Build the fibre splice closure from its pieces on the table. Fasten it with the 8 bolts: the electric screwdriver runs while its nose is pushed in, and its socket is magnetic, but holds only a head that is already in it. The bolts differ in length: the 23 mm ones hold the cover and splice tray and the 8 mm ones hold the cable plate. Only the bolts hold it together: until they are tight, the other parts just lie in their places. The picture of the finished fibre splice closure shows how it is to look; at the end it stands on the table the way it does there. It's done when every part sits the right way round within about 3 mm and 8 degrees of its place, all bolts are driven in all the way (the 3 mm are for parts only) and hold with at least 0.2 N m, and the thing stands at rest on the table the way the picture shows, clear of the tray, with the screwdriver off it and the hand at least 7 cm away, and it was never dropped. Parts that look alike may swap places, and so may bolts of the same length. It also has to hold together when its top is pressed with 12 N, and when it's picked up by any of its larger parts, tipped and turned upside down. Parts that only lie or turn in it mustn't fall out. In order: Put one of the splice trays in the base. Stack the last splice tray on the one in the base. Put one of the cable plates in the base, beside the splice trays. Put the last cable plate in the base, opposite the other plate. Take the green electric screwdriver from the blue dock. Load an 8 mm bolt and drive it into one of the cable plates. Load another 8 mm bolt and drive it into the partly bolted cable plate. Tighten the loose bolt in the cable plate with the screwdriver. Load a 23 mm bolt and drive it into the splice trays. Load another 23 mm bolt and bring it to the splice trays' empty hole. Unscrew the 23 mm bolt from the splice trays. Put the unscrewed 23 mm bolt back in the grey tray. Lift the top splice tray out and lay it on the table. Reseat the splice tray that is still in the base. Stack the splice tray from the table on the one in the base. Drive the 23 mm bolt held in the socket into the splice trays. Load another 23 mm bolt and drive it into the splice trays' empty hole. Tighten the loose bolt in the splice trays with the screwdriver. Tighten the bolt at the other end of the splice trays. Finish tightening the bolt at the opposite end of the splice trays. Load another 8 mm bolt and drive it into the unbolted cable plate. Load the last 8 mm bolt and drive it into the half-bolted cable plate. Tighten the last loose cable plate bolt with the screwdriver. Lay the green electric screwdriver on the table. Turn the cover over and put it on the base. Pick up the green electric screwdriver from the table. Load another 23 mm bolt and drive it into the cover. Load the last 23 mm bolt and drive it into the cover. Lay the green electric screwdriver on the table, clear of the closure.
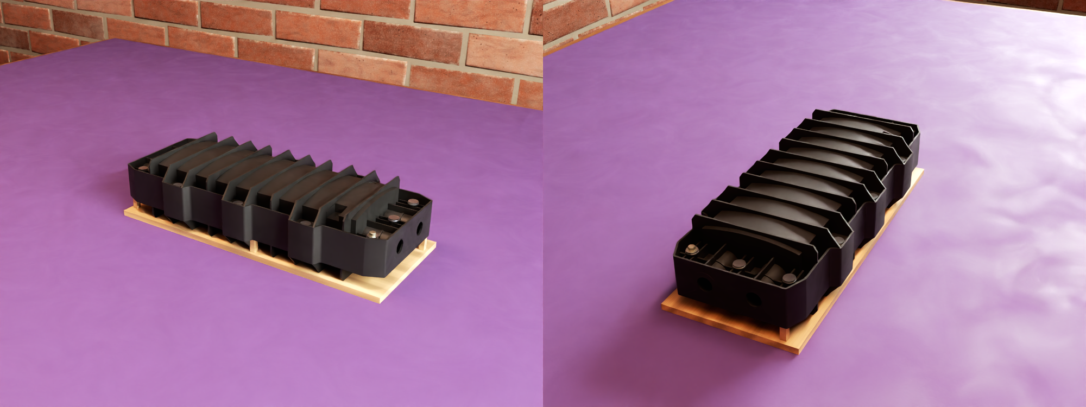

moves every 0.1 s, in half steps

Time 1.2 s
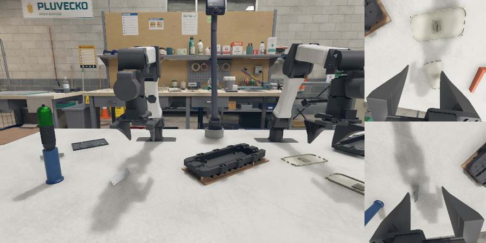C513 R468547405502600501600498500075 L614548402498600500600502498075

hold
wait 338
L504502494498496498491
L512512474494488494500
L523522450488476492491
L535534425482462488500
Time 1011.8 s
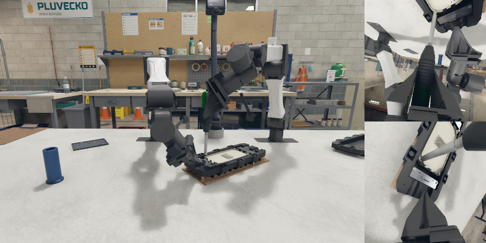C513 R515562396561579502579439489001 L520529410421559516484506401035

hold
hold
L518592502
hold
hold
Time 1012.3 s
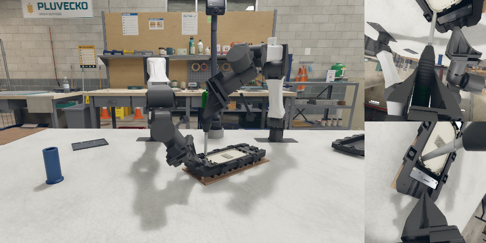C513 R515562396561579502579439489001 L520529410421559516484506401035

hold
hold
hold
hold
hold
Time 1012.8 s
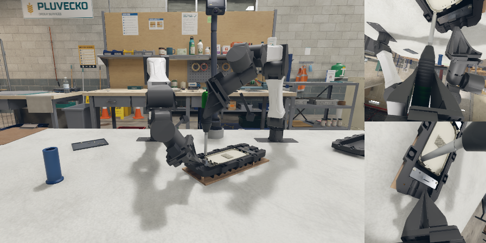C513 R515562396561579502579439489001 L520529410421559516484506401035

L518592502
hold
hold
hold
hold
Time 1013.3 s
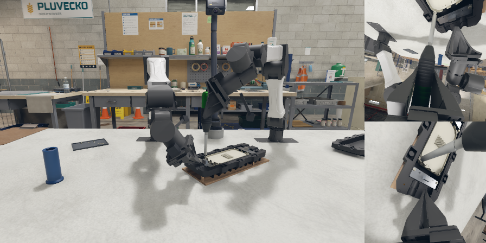C513 R515562396561579502579439489001 L520529410421559516484506401035

hold
hold
hold
hold
hold
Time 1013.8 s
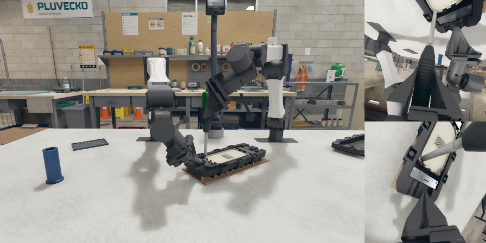C513 R515562396561579502579439489001 L520529411421559516484506401035

L518590500514498476500
hold
L518594502514498474500
hold
hold
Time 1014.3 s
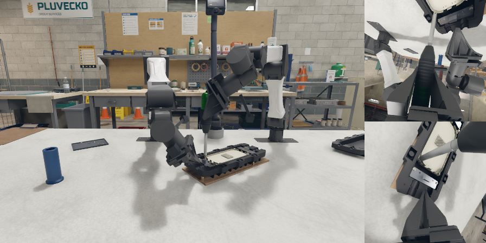C513 R515562396561579502579439489001 L520530410421559517484507402036

L520584502
hold
hold
hold
hold
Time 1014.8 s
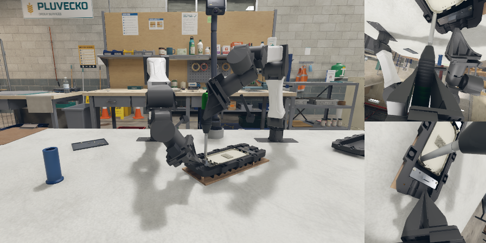C513 R515562396561579502579439489001 L520530410421558517484507402036

hold
hold
hold
hold
hold
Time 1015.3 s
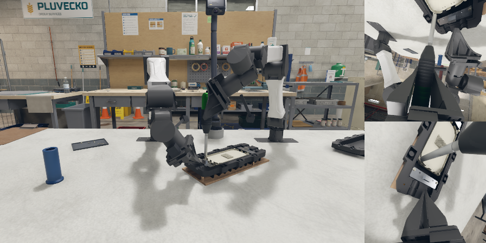C513 R515562396561579502579439489001 L520530410421559517484507402036

hold
hold
hold
hold
hold
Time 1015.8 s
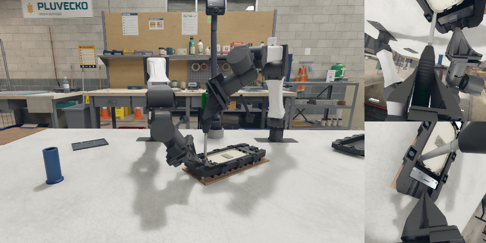C513 R515562396561579502579439489001 L520530410421558518484508402036

hold
hold
hold
hold
hold
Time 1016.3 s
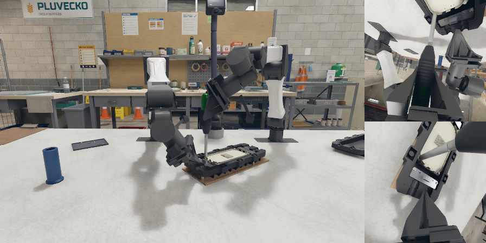C513 R515562396561579502579439489001 L520530411421559518484508402036

hold
hold
hold
hold
hold
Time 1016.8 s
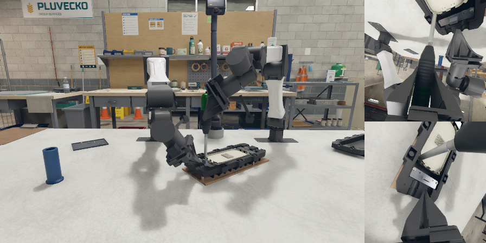C513 R515562396561579502579439489001 L520530411421559518484508402036

hold
hold
hold
hold
hold
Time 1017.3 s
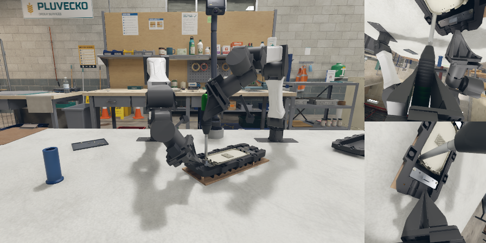C513 R515562396561579502579439489001 L520531411421559518484509402036

L520578500
hold
hold
hold
hold
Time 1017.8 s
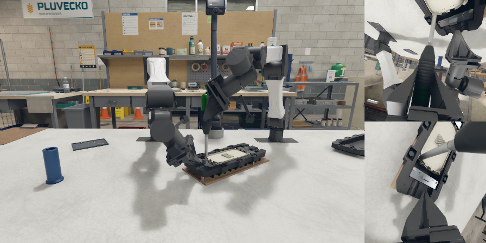C513 R515562396561579502579439489001 L520531411421559518484509402036

hold
hold
hold
hold
hold
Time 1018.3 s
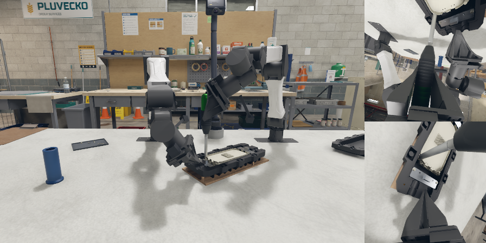C513 R515562396561579502579439489001 L520531411421559518484509402036

hold
hold
hold
hold
hold
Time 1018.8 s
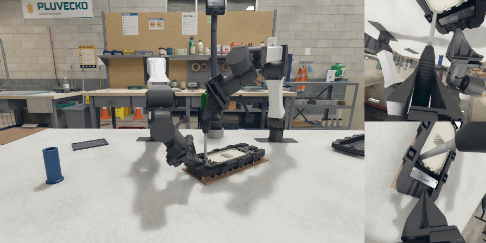C513 R516562396562579502579439489001 L520530411421559518484509402036

hold
hold
hold
hold
hold
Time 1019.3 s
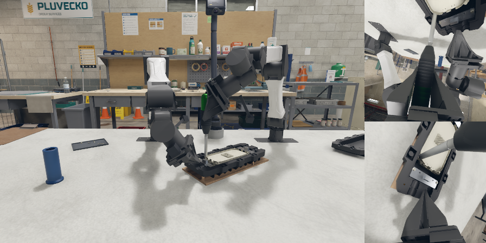C513 R516562396561579502579439489001 L520531411421559518484509402036

hold
hold
hold
hold
hold
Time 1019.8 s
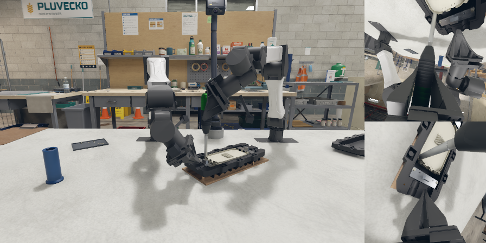C513 R516562396561579502579439489001 L520531411421559518484509402036

hold
hold
hold
hold
hold
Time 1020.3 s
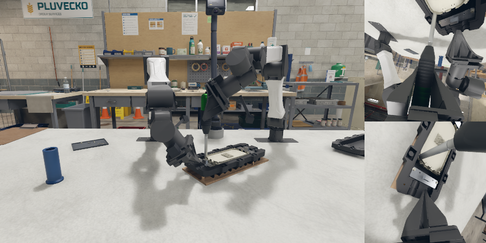C513 R516562396561579502579439489001 L520531411421559518484509402036

hold
hold
hold
hold
hold
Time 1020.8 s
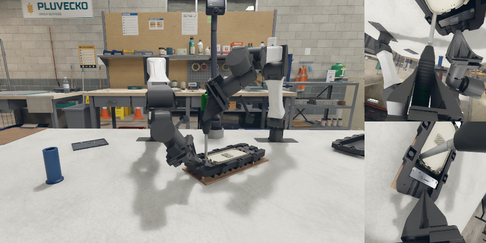C513 R516562396561579502579439489001 L520531411421559518484509402036

hold
hold
hold
hold
hold
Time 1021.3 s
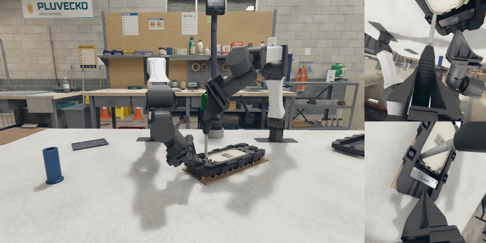C513 R516562396561579502579439489001 L520531411421559518484509402036

hold
hold
hold
hold
hold
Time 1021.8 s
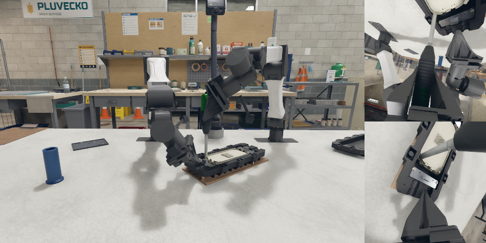C513 R516562396561579502579439489001 L520531411421559518484509402036

hold
hold
hold
hold
hold
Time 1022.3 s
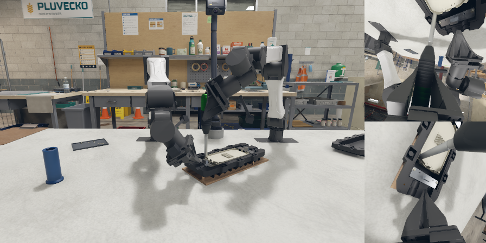C513 R516562396561579502579439489001 L520531411421559518484509402036

hold
hold
hold
hold
hold
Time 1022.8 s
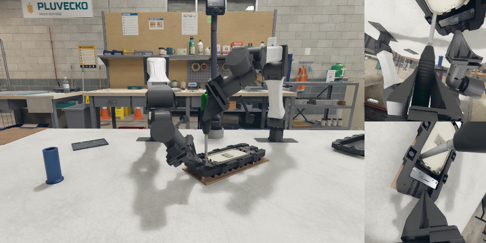C513 R516562396562579502578439489001 L520531411421559518484509402036

hold
hold
hold
hold
hold
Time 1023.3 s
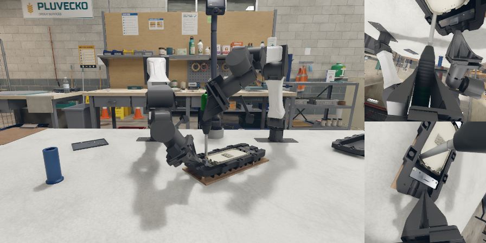C513 R516562396562579502579439489001 L520531411421559518484509402036

hold
hold
hold
hold
hold
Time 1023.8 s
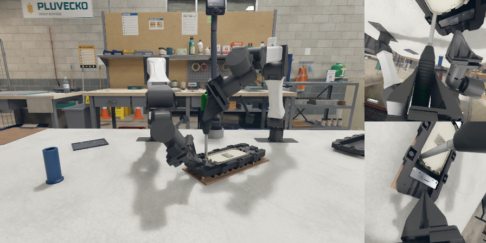C513 R516562396562579502579439489001 L520531411421559518484509402036

hold
hold
hold
hold
hold
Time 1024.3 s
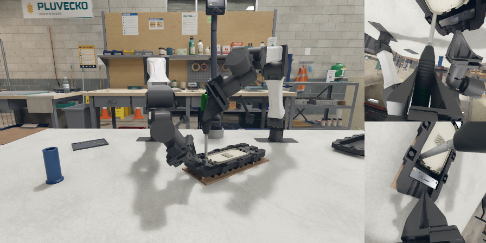C513 R516562396562579502579439489001 L520531411421559518484509402036

hold
hold
hold
hold
hold
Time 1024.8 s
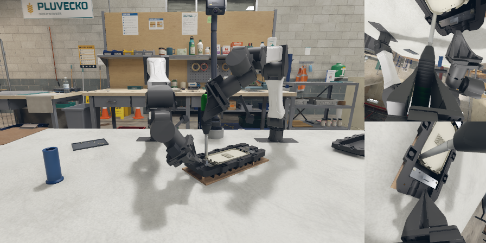C513 R516562396562579502578439489001 L520531411421559518484509402036

hold
hold
hold
hold
hold
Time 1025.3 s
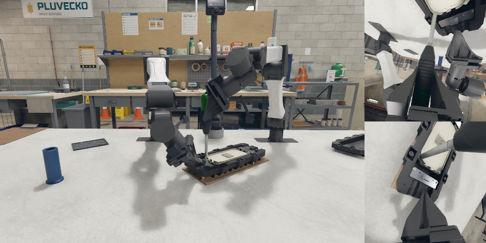C513 R516562396562579502578439489001 L520531411421559518484509402036

hold
hold
hold
hold
hold
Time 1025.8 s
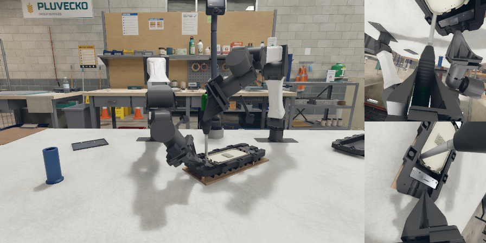C513 R516562396562579502578439489001 L520531411421559518484509402036

hold
hold
hold
hold
hold
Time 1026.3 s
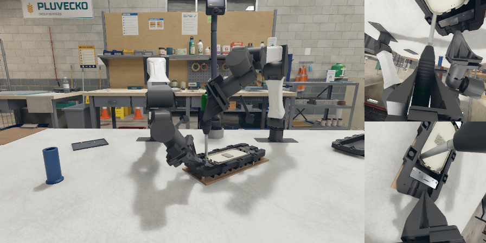C513 R516562396562579502578439489001 L520531411421559518484509402036

hold
hold
hold
hold
hold
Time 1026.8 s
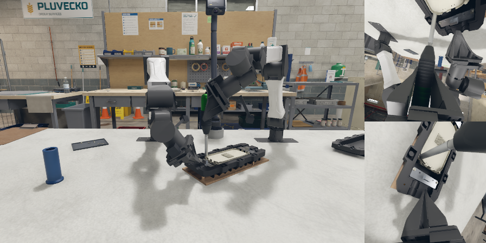C513 R516562396562579502578439489001 L520531411421559518484509402036

hold
hold
hold
hold
hold
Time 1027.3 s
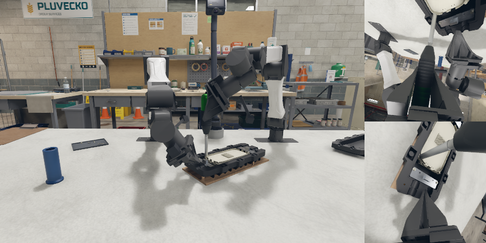C513 R516562396562579502578439489001 L520531411421559518484509402036

hold
hold
hold
hold
hold
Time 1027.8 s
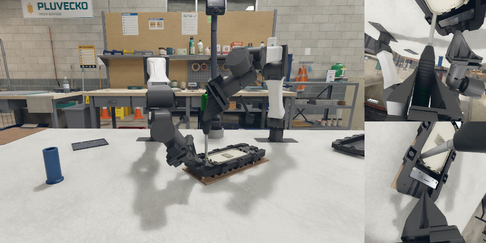C513 R516562396562579502579439489001 L520531411421559518484509402036

hold
hold
hold
hold
hold
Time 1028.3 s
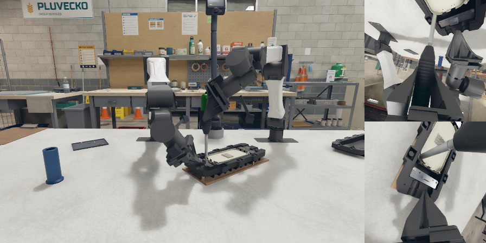C513 R516562396562579502579439489001 L520531411421559518484509402036

L520574498
L514552498504498484500
L506520498500498492500
L502490498496500500500
L500464500492500506500
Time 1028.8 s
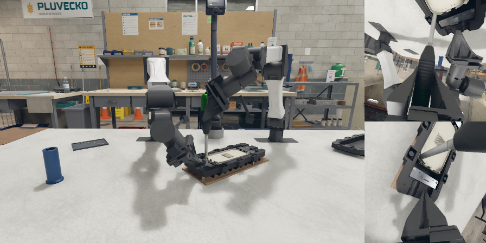C513 R516562396562579502579439489001 L520531411421559519484509402036

L498444502488500512500
L494428504486502516500
L492424504484504518500
L492424504
hold
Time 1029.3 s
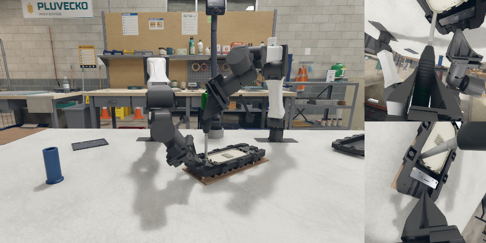C513 R516562396562579502579439489001 L520529411420558518484509402036

hold
hold
hold
hold
hold
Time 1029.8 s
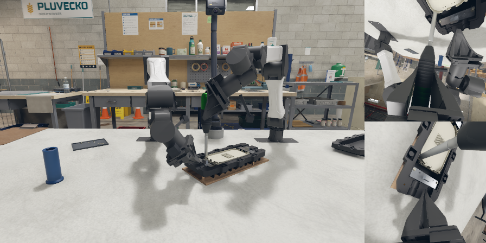C513 R516562396562579502579439489001 L520529411420558518484509402036

hold
hold
hold
hold
hold
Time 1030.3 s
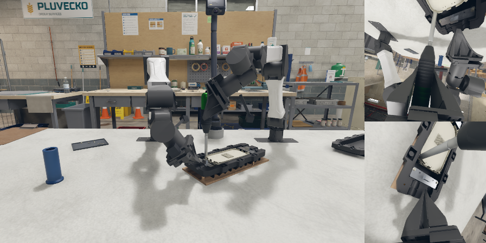C513 R516562396562579502579439489001 L520529411420558518484509402036

hold
hold
L494426504
hold
hold
hold
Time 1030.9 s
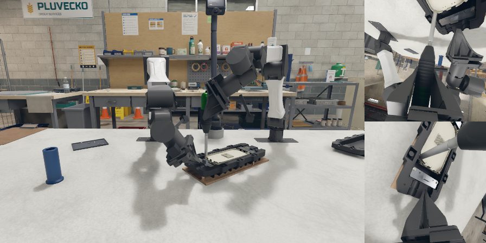C513 R516562396562579502579439489001 L520529411420558518484509402036

hold
hold
hold
hold
hold
